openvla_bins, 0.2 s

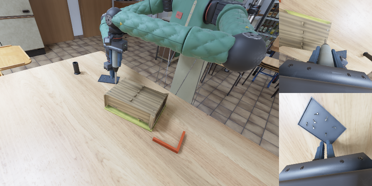R -195 -121 1025, -9 77 63, 70 -40 59, 9. L -127 -163 746, -10 78 62, -88 -36 31, 37. Base. Camera 621, 9 -77 -63

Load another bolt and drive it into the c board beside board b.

128 132 132 127 143 140 22 128 128 128 128 128 128 62 128 128 128
